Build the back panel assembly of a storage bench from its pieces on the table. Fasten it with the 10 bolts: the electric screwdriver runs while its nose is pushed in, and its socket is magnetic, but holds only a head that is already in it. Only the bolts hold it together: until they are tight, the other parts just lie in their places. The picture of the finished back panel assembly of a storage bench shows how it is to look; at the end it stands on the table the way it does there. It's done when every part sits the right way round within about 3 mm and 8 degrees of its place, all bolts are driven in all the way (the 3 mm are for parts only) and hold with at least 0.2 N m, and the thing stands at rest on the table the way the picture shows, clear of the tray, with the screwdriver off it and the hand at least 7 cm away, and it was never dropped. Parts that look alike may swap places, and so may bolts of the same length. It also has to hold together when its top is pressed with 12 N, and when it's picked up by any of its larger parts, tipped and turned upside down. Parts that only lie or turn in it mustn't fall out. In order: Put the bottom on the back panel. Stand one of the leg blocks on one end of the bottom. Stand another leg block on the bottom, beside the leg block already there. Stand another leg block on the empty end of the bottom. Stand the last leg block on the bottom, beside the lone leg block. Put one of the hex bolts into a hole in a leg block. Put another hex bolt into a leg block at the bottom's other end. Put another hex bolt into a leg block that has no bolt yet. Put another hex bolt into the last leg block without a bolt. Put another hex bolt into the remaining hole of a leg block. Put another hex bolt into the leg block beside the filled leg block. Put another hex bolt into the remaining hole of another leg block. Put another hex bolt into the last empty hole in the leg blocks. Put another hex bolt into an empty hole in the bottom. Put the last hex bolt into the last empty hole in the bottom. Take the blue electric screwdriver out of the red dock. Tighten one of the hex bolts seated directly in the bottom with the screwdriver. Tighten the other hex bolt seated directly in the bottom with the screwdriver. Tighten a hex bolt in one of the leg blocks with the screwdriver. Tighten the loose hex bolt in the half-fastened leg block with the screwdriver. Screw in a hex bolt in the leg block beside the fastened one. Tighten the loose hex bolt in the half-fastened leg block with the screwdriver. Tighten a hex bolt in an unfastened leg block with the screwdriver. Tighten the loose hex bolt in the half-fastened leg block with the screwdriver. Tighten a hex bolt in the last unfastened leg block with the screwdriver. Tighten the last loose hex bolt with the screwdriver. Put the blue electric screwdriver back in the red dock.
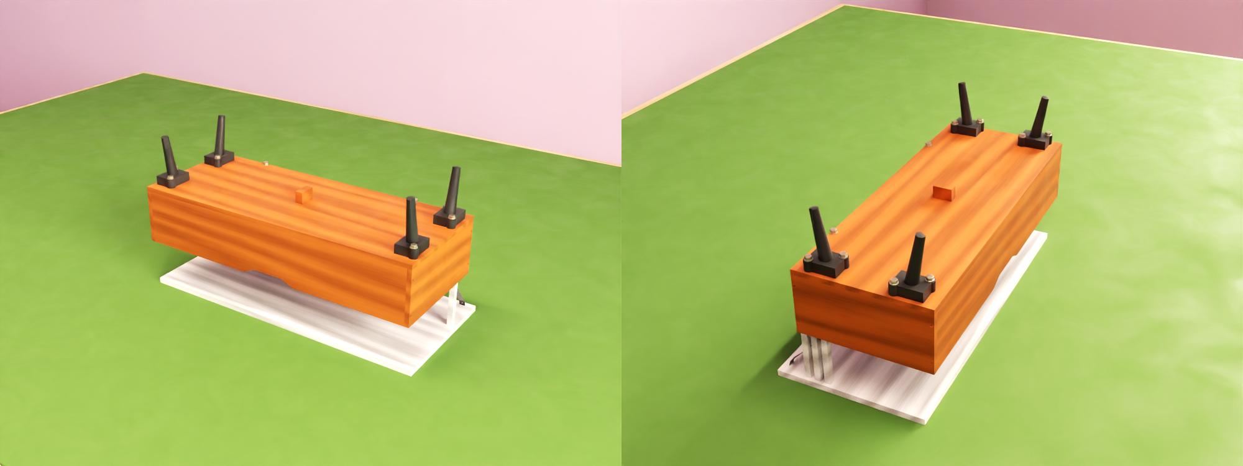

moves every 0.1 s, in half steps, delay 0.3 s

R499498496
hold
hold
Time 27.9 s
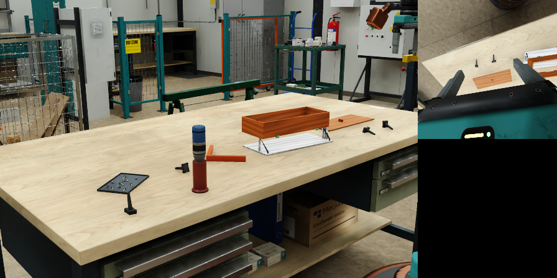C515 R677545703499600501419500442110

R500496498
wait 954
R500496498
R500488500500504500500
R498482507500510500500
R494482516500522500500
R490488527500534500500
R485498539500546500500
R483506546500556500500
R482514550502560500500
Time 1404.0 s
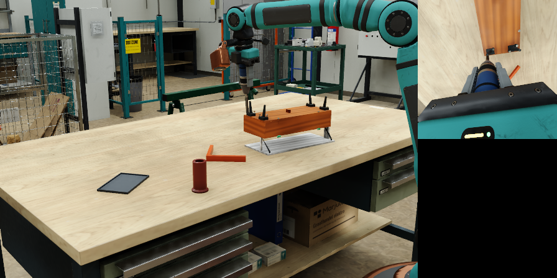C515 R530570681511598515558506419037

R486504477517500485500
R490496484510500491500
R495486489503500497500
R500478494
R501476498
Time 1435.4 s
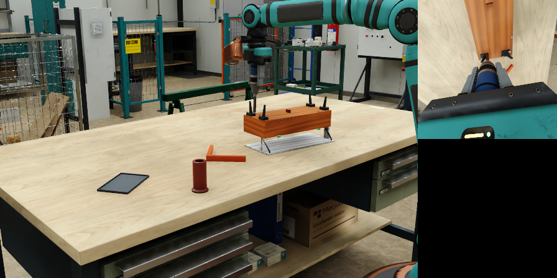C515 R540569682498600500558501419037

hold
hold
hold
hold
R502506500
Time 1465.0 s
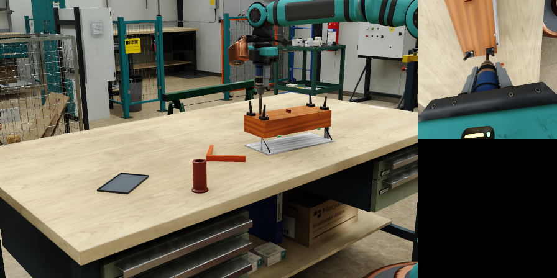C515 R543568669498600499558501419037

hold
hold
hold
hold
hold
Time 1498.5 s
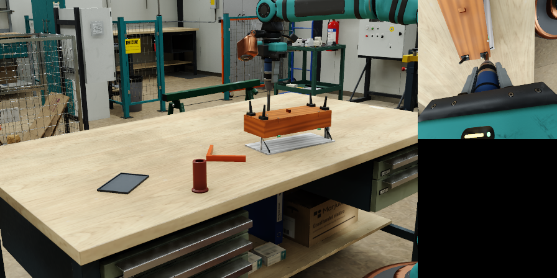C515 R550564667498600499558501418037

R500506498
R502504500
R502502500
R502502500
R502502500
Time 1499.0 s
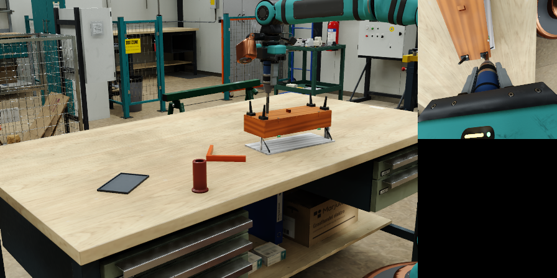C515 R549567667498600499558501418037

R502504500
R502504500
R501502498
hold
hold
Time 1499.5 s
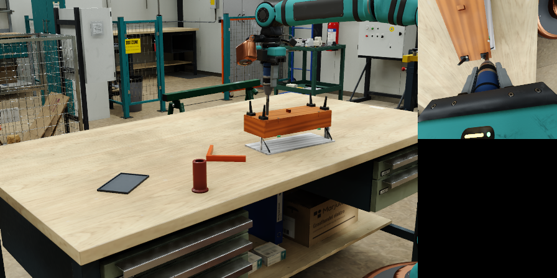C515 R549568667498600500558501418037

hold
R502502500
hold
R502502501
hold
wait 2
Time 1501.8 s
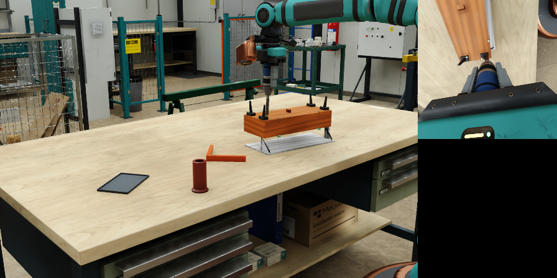C515 R549568667497600499558501418037

hold
hold
R502504500
hold
hold
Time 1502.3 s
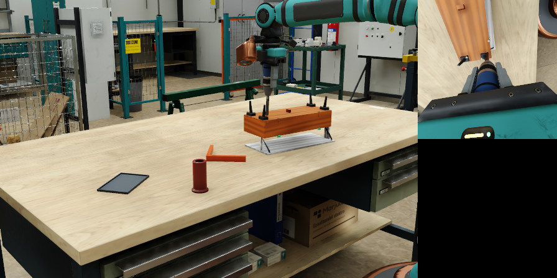C515 R549569667497600499558501418037

R502504500
hold
hold
R502504500
hold
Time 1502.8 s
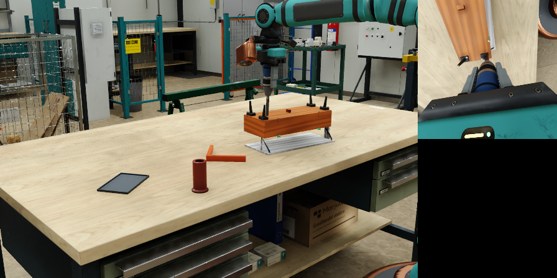C515 R549569667498600499558501418037

R501504498
hold
hold
R502504500
hold
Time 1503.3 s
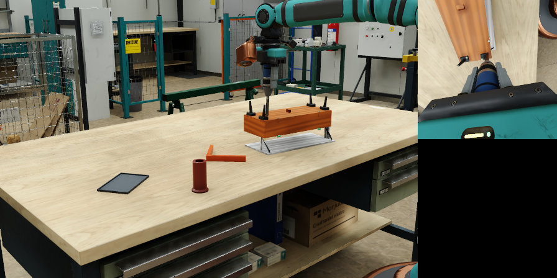C515 R549569667498600499558501418037

hold
R502504500
hold
hold
R502504500
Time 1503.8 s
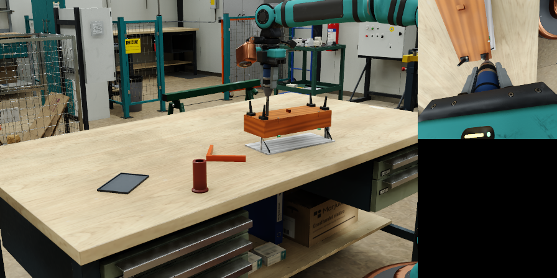C515 R549569667498600500558501418037

hold
hold
R501504498
hold
R501506498
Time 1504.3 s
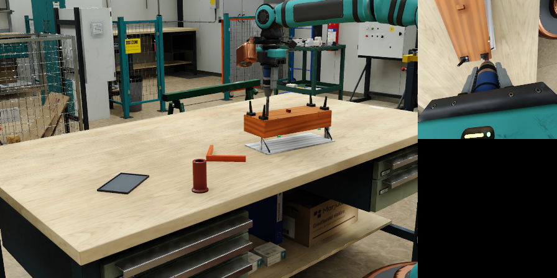C515 R549569667497600499558501418037

hold
hold
R502504500
hold
hold
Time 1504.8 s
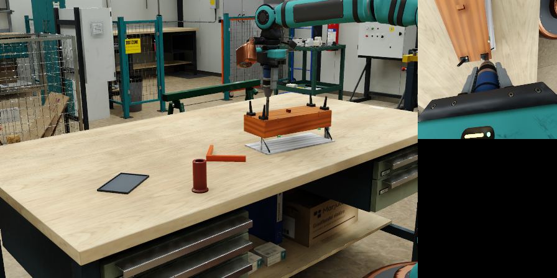C515 R549570667498600500558501418037

hold
hold
R502504500
hold
R502506500
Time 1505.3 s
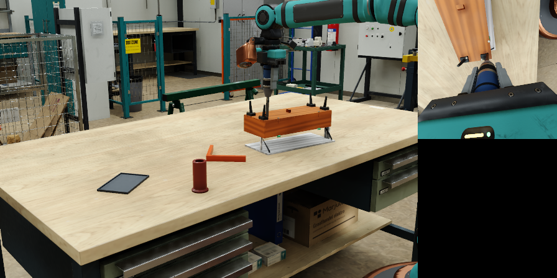C515 R549570667498600500558501418037

hold
hold
hold
hold
hold
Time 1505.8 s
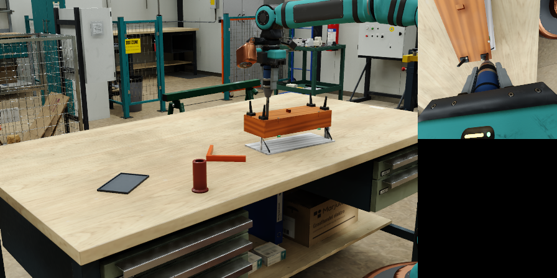C515 R549570667498600499558501419037

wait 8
R501504498
R501500498502500500500
R503496495504500499500
R505496486511500503500
R510498475518500508500
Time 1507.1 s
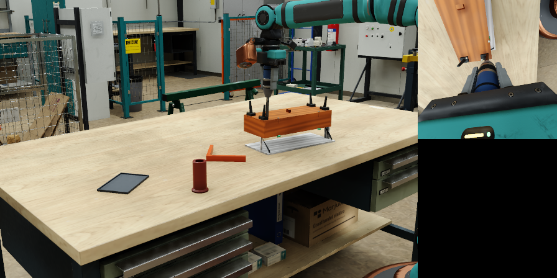C515 R549570667498600500558501418037

R512500468527500510500
R514500466530500511500
R514504466529500509500
R514504466528500512500
R515506469527500510500
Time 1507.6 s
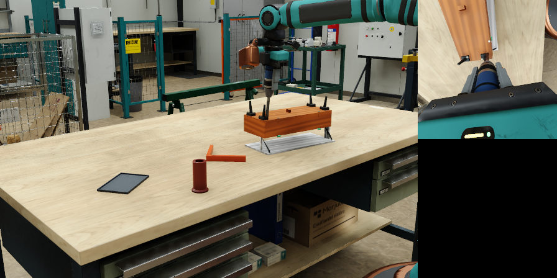C515 R550570663493599514557516420037

R513506472525500508500
R511498479518500506500
R507488486
R504480493502500500500
R501478498
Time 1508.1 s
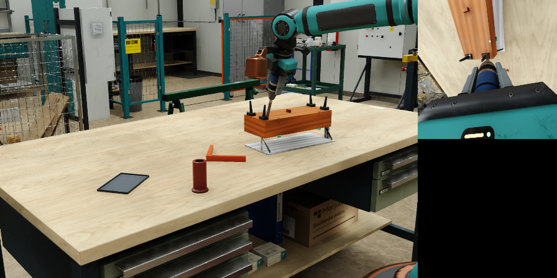C515 R553571657485592537555539426037

R503482497
hold
hold
hold
hold
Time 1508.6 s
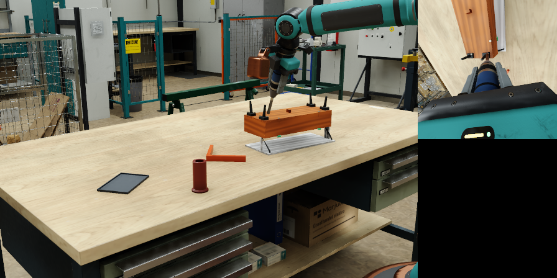C515 R553568656485591539555541427037

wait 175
R501490496
R502480491
R502470475
R505464453500498500500
R501466423497490495500
R494470396491482490500
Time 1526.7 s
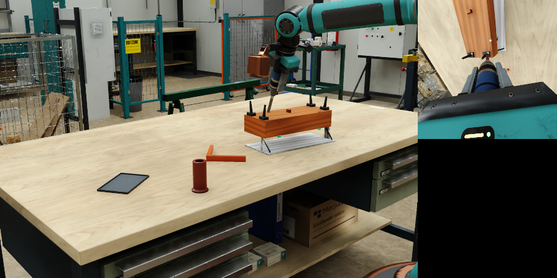C515 R553566654485591539555541427037

R482478381488478486500
R470484375486476485500
R458488376486474487500
R447494379484474487500
R438500384484474487500
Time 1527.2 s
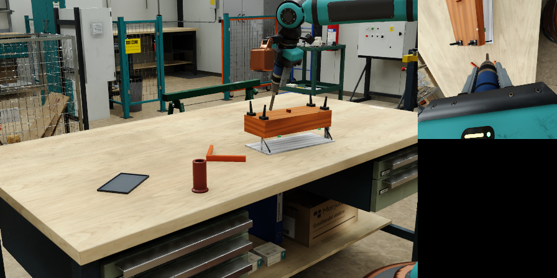C515 R551560632487594533566533433037

R429504390484474487500
R422506394485474489500
R417510399485474489500
R410514407483474490500
R404516415483474490500
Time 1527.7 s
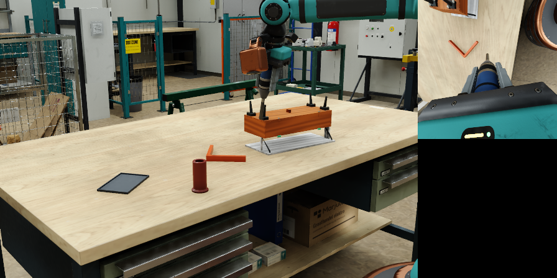C515 R535561604491598519583517447037

R398518423483474492500
R395522428484474494500
R395526434484474494500
R396528440484476496500
R404532448489480497500
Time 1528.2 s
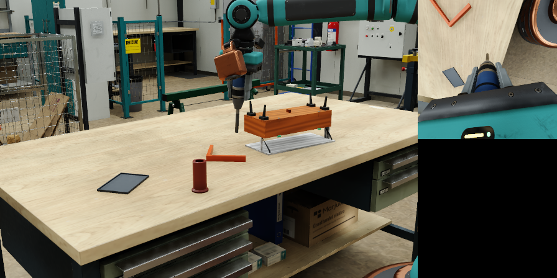C515 R515565588496600507592507461037

R417534459491488498500
R440536474496494499500
R464536487
R484536496
R498536499
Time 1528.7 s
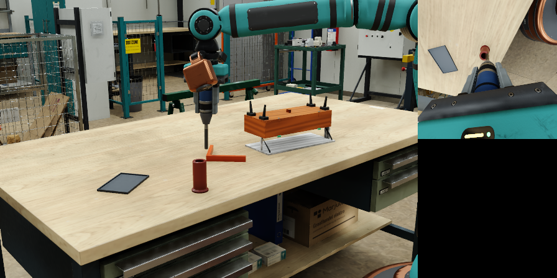C515 R494573577499600499596501474037

R502538500
R502542500
R502548500
R502556500
R504556499
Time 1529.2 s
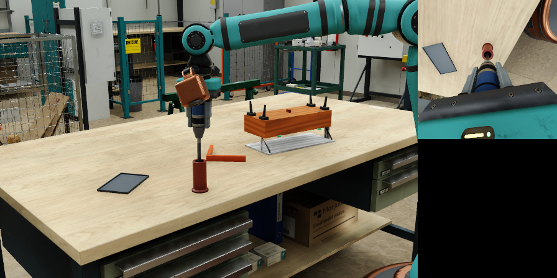C515 R492583576499600499597501474037

R502550500
R502536500
R502522500
R504512499
R504508499
